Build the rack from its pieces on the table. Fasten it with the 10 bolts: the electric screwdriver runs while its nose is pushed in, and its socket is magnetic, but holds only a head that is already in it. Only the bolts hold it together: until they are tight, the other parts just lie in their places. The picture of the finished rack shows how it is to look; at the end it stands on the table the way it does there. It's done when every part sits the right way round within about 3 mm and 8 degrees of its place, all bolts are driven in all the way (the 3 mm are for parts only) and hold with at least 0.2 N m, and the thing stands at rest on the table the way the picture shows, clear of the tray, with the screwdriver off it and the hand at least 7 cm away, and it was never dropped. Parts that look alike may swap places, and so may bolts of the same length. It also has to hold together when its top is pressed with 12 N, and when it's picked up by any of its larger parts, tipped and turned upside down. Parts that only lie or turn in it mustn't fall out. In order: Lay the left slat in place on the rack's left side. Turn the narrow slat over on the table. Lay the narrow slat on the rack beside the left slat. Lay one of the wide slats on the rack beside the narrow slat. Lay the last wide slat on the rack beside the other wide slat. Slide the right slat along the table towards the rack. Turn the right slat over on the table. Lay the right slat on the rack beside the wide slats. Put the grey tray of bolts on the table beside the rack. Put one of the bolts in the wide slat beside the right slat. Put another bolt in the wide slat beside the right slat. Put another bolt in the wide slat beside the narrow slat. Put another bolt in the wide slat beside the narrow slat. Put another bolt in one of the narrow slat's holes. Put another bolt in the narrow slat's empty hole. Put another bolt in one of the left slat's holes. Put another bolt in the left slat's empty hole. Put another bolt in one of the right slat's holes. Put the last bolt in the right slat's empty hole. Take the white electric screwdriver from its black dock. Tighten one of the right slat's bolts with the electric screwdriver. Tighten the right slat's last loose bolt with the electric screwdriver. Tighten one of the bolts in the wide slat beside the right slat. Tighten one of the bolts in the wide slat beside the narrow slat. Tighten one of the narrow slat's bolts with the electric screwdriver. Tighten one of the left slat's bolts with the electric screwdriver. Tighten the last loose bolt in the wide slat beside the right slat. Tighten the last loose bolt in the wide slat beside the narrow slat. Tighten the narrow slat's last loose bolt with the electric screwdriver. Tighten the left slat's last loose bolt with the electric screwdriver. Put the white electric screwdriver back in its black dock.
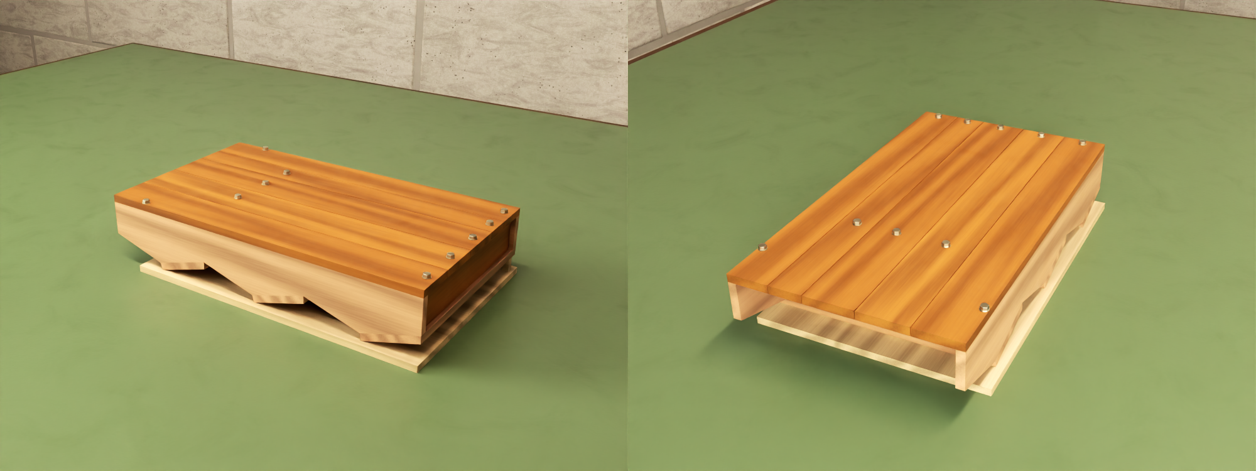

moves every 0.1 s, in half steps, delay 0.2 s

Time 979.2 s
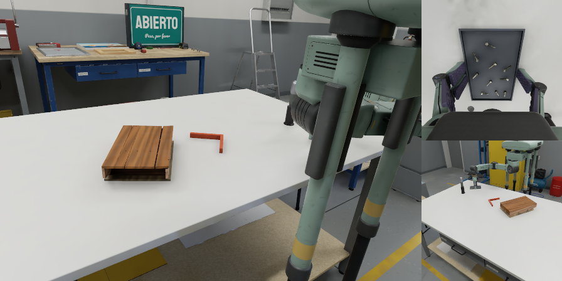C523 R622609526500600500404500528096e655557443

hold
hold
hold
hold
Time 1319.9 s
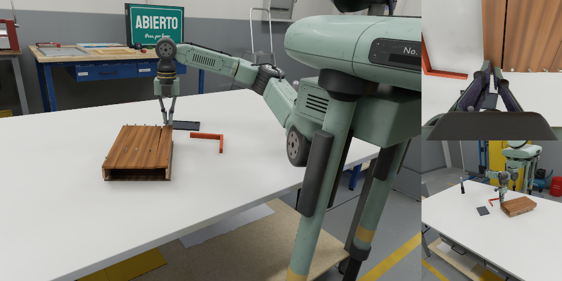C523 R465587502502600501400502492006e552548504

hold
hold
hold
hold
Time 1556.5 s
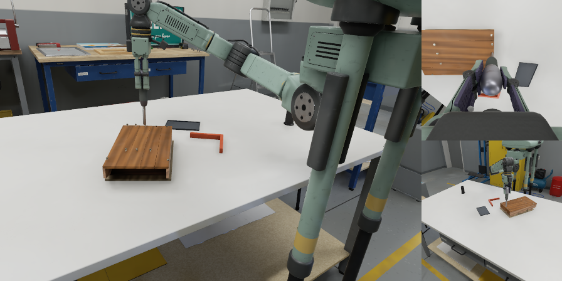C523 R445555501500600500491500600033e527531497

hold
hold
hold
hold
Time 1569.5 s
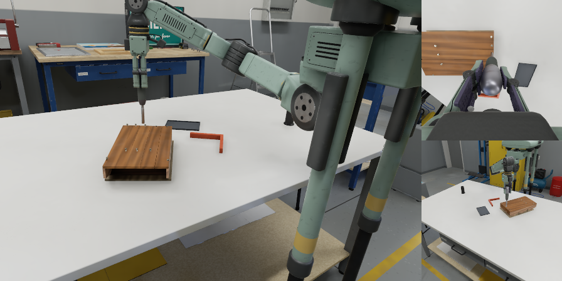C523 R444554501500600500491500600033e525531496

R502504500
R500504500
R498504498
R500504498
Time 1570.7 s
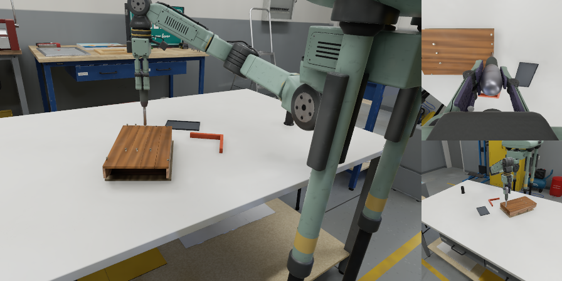C523 R445555501500600499491501600033e526532497

hold
hold
hold
hold
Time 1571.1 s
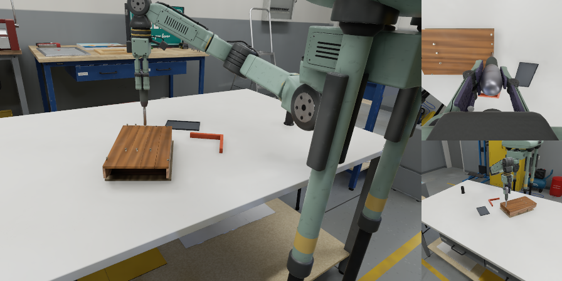C523 R445555502500600499491501600033e526532497

hold
hold
hold
hold
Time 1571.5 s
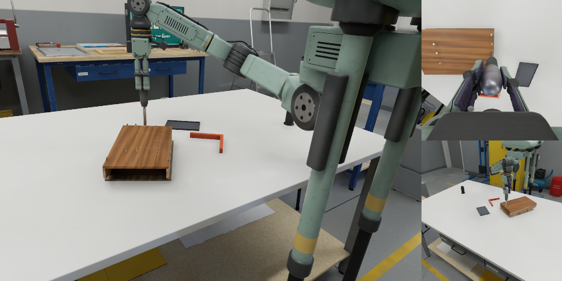C523 R445555502500600499491501600033e526532497

hold
hold
hold
hold
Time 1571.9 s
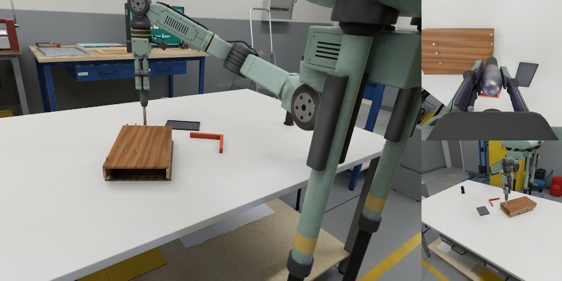C523 R445555502500600499491501600033e526532497

hold
hold
hold
hold
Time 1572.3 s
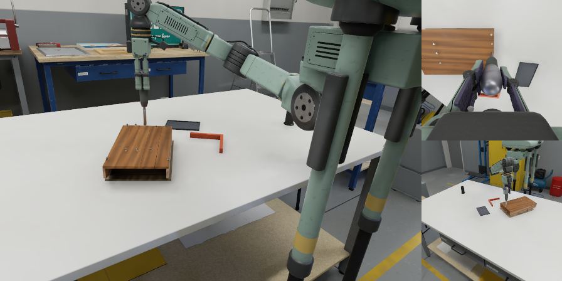C523 R445555502500600499491501600033e526532497

hold
hold
hold
hold
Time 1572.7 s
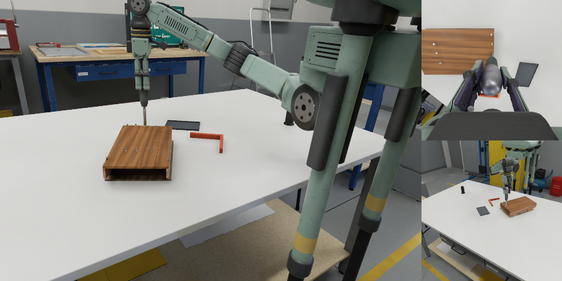C523 R445555502500600499491501600033e526532497

hold
hold
hold
hold
hold
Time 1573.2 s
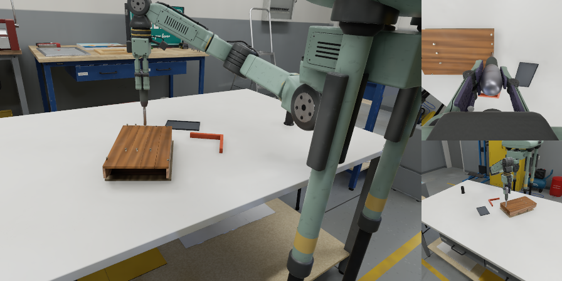C523 R445555502500600499491501600033e526532497

hold
hold
hold
hold
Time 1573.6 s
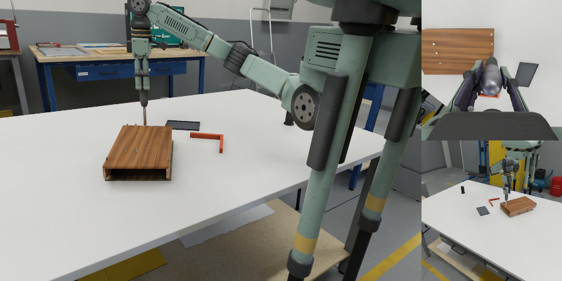C523 R445555502500600499491501600033e526532497

hold
hold
hold
hold
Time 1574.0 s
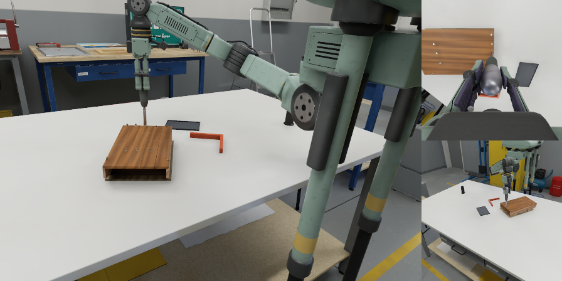C523 R445555502500600499491501600033e526532497

hold
hold
R500500500
hold
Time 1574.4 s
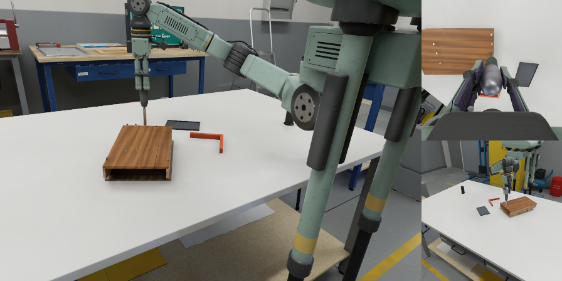C523 R445555502500600499491501600033e526532497

hold
hold
hold
hold
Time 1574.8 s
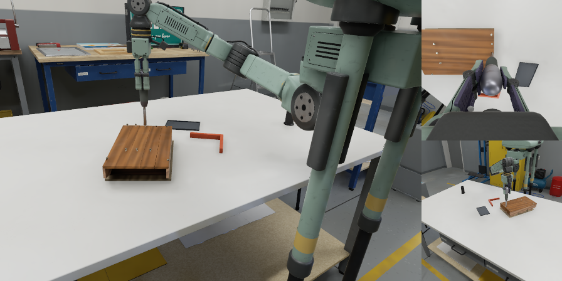C523 R445555502500600499491501600033e526532497

hold
hold
hold
hold
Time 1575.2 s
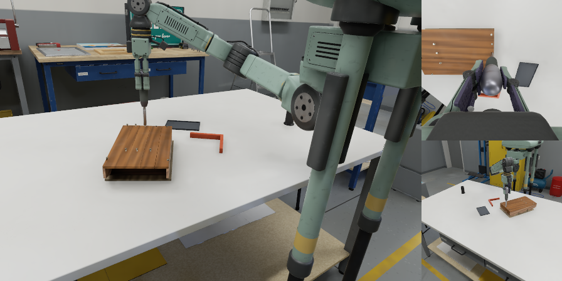C523 R445555502500600499491501600033e526532497

hold
hold
hold
hold
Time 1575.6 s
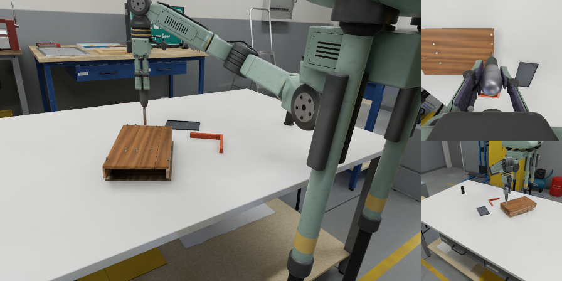C523 R445555502500600499491501600033e526532497

hold
hold
hold
hold
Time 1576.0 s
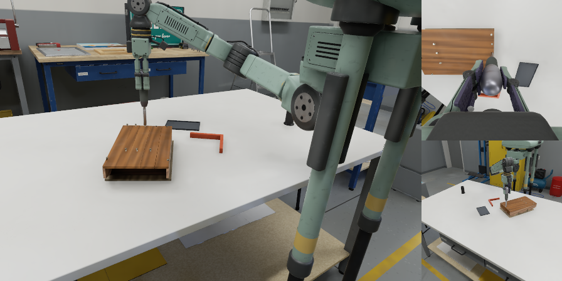C523 R445555502500600499491501600033e526532497

hold
hold
hold
hold
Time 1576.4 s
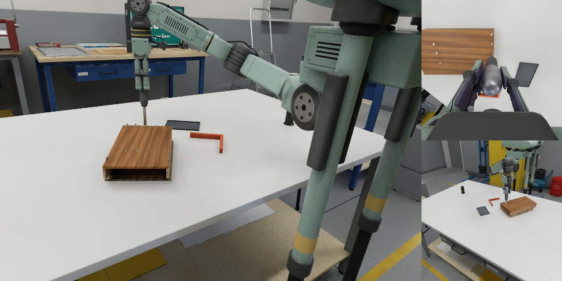C523 R445555502500600499491501600033e526532497

hold
hold
hold
hold
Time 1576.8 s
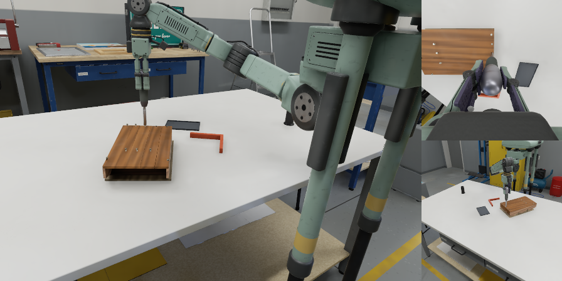C523 R445555502500600499491501600033e526532497

hold
hold
hold
hold
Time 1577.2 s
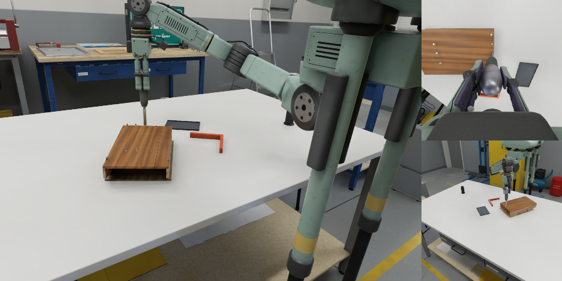C523 R445555502500600499491501600033e526532497

hold
hold
hold
hold
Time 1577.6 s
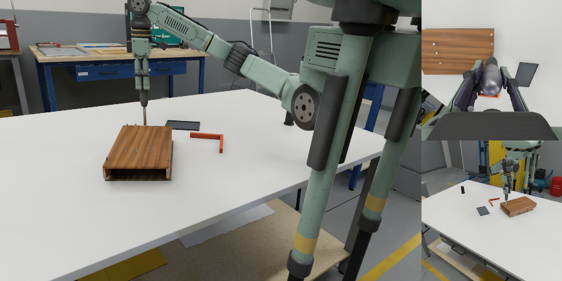C523 R445555502500600499491501600033e526532497

hold
hold
hold
hold
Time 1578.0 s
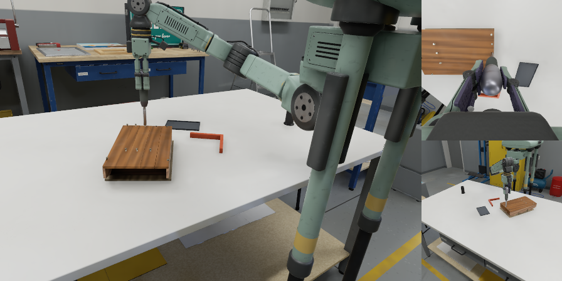C523 R445555502500600499491501600033e526532497

R500504500
R500506500
R500508500
hold
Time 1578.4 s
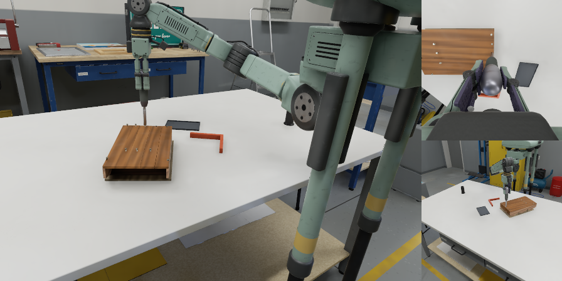C523 R445555501500600499491501600033e526532497

hold
R498506500
hold
hold
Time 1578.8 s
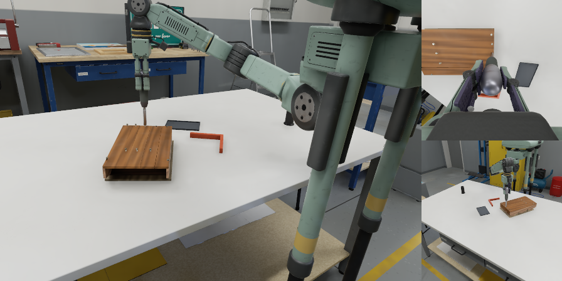C523 R445556501500600499491501600033e526533497

R500506500
hold
R500508500
hold
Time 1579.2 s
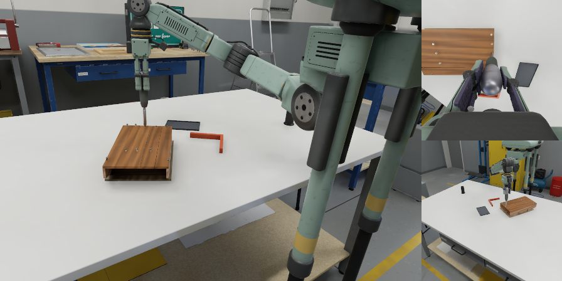C523 R445556501500600500491500600033e526533497

hold
hold
hold
hold
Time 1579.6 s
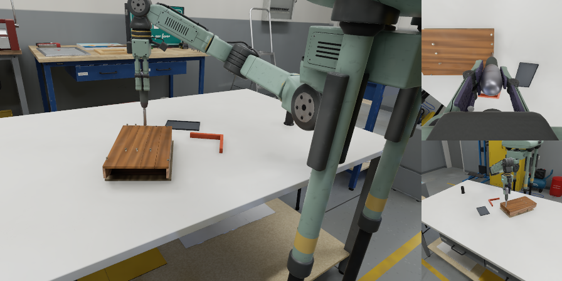C523 R445556501500600500491500600033e526533497

hold
R498508500
hold
hold
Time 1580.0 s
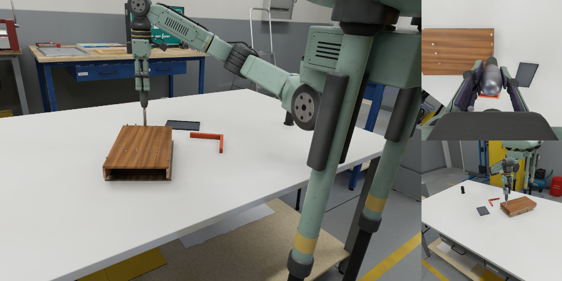C523 R445556501500600500491500600033e526533497

hold
hold
hold
R500508500
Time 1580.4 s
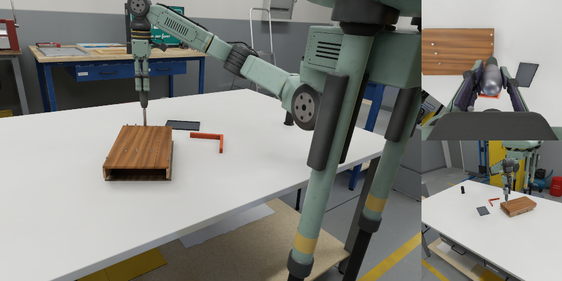C523 R445556501501600500491500600033e526533497

hold
hold
hold
hold
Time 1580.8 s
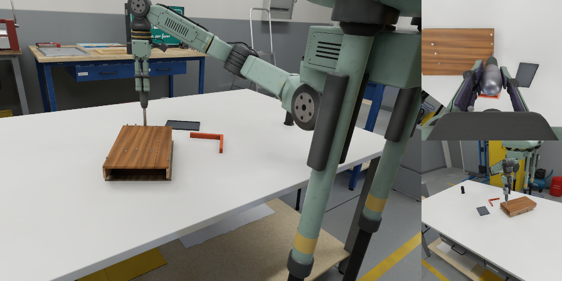C523 R445557501500600500491500600033e526533497

hold
hold
R498508500
hold
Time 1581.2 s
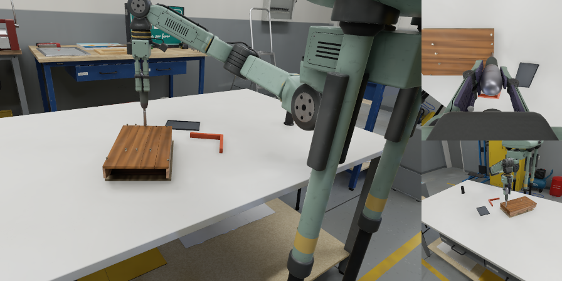C523 R445557501500600500491500600033e526533497

hold
hold
R500506500
hold
